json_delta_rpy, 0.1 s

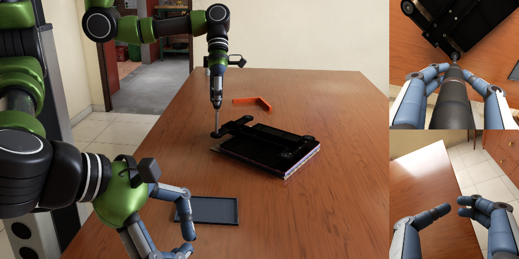R 441 -418 191, 75 -3 -66, -17 -97 -15, 10, tips 0 -14 130, 12 13 131, -12 13 131. L 393 211 170, -2 1 -100, 17 -99 -2, 18, tips 0 20 145, 12 -16 146, -12 -14 145. Base. Camera 512 -728 511, -18 89 -42, 98 19 -2

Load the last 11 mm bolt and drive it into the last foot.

{"left": {"position": {"x": -0.9, "y": 0.1, "z": -1.4}, "grip": 0.03}}
